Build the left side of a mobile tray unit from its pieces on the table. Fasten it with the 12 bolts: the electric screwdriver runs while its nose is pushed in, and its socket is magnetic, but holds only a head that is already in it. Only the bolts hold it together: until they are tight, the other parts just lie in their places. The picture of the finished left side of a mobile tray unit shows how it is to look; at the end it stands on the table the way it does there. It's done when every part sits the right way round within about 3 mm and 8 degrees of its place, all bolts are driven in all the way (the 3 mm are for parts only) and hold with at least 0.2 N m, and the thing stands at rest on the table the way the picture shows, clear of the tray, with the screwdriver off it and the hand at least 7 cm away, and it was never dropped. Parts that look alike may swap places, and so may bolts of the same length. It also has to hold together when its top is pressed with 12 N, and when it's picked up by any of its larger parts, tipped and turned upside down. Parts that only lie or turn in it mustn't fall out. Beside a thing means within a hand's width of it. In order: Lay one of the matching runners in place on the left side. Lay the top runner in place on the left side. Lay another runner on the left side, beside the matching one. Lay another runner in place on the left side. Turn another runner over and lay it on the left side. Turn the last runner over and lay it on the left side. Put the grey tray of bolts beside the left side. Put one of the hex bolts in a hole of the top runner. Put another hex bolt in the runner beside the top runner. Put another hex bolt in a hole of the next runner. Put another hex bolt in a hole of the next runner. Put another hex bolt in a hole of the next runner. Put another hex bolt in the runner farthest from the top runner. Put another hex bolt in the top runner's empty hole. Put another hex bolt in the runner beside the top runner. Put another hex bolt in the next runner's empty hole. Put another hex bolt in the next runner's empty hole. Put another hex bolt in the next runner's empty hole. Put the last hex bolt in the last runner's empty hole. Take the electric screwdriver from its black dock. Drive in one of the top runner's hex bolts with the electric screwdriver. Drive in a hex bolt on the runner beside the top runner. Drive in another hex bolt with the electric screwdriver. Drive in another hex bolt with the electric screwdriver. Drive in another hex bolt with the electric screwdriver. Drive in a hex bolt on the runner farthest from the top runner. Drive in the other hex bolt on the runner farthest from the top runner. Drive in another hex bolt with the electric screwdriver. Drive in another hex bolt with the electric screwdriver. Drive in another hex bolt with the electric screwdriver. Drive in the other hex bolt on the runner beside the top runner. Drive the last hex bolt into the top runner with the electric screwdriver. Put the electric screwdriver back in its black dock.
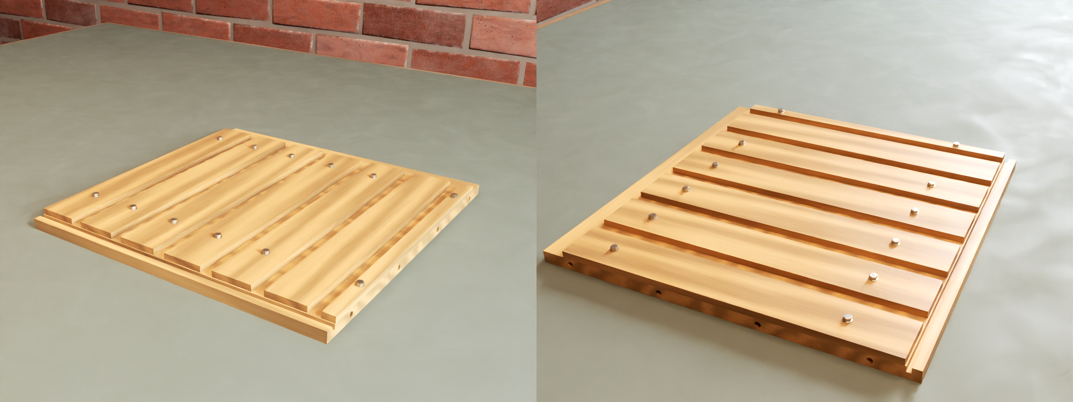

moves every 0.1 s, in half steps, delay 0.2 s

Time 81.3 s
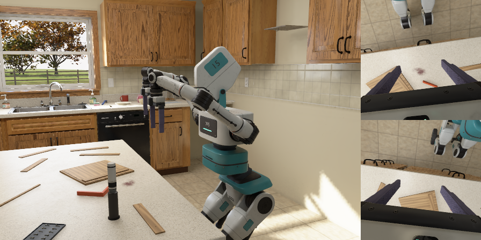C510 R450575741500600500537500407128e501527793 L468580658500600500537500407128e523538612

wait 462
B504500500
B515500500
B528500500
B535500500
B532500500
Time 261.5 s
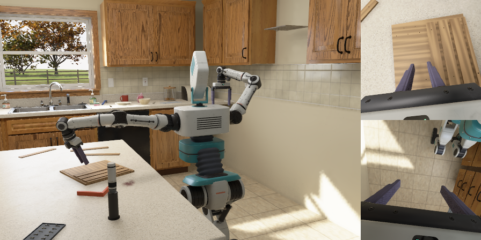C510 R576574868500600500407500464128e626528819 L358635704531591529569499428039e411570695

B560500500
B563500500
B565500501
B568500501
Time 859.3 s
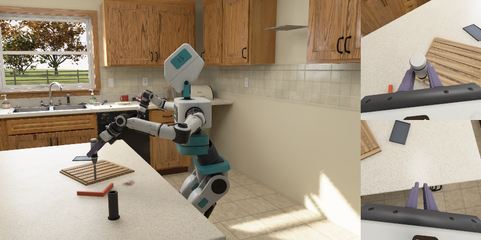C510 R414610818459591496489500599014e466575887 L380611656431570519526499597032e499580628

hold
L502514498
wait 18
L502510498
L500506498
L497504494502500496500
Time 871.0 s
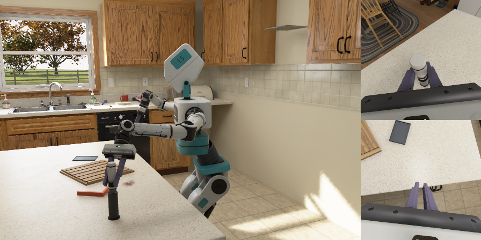C510 R414610818459591496489500599014e466575887 L428614548485571431402500521032e506576626

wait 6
L502504500500498500540
L502504500500498500540
L500504500500500498540
L500502500500500498537
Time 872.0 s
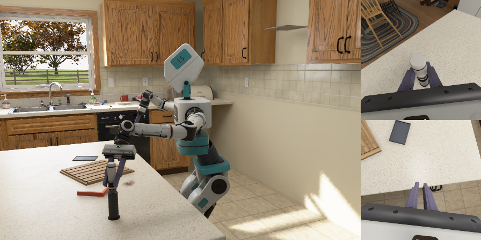C510 R414610818459591496489500599014e466575887 L428614548485571431402499520032e506577626

L498498500500500500500
L498498500
hold
L501498506
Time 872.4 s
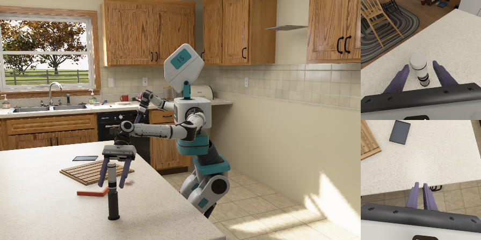C510 R414610818459591496489500599014e466575887 L428614547486571431402500520075e505577626

L504496514
L507492523
L508490535
L510486549
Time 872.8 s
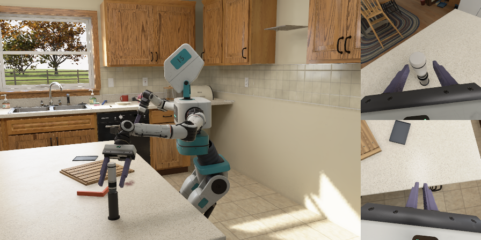C510 R414610818459591496489500599014e466575887 L429613550485571431402500520075e508576625

L513482559
L514478571
L515476577
L514480567
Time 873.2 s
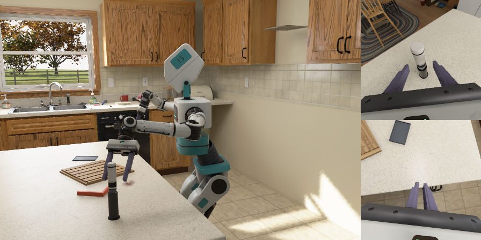C510 R414610818459591496489500599014e466575887 L431610561485571431402500521075e514575624

L512484551
L505490530
L501496512
L500500504
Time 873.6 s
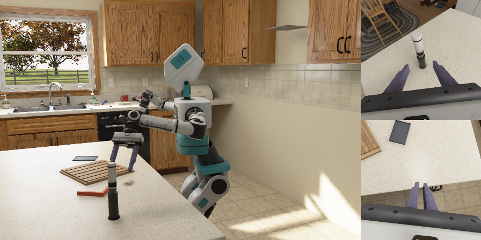C510 R414610818459591496489500599014e466575887 L434605575485571431402500521075e517574624

hold
hold
hold
hold
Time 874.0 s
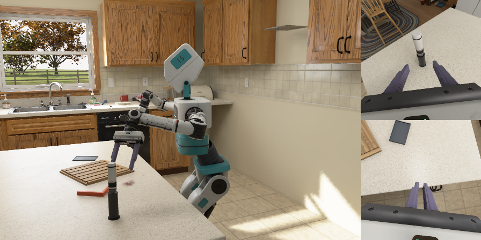C510 R414610818459591496489500599014e466575887 L434605576485571431402500520075e517574624

hold
hold
hold
hold
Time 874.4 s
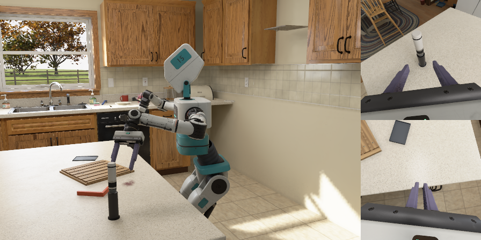C510 R414610818459591496489500599014e466575887 L434605576485571431402500520075e517574624

hold
hold
hold
hold
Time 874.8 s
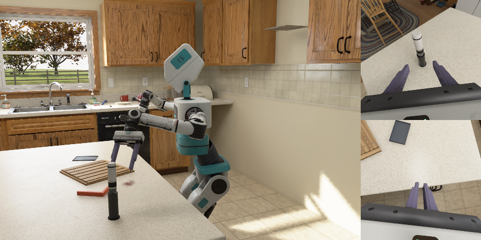C510 R414610818459591496489500599014e466575887 L434605576485571431402500520075e517574624

done
